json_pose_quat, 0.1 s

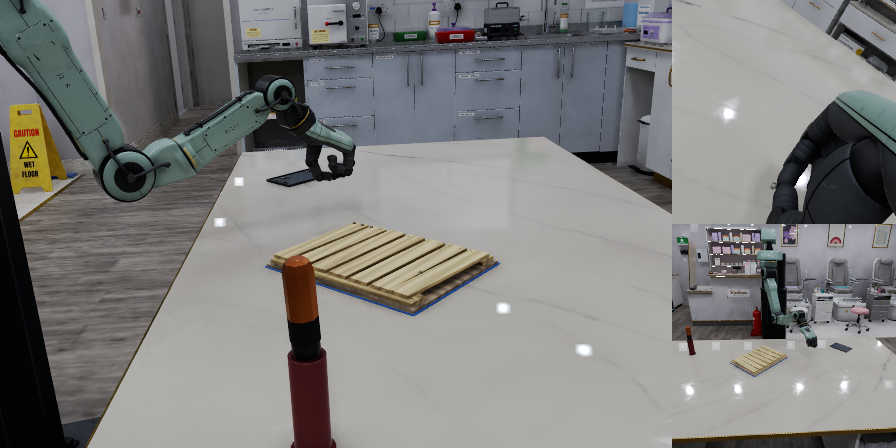R 513 440 54, -6 17 -98, 85 52 4, 0, tips 22 48 128, 25 63 130, 8 53 80, -13 50 71. Base. Camera 870 -999 445, -23 92 -32, 97 22 -5
{"arm": {"position": [0.513, 0.440, 0.054], "rotation": [0.065, -0.487, -0.869, -0.059], "gripper": 0.000, "thumb": [0.022, 0.048, 0.128], "index": [0.025, 0.063, 0.130], "middle": [0.008, 0.053, 0.080], "ring": [-0.013, 0.050, 0.071]}, "base": [0.000, 0.000, 0.000]}

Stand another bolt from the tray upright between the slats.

{"arm": {"position": [0.540, 0.397, 0.054], "rotation": [0.071, -0.535, -0.839, -0.070], "thumb": [0.023, 0.049, 0.127], "index": [0.026, 0.061, 0.129], "ring": [-0.013, 0.049, 0.072]}}
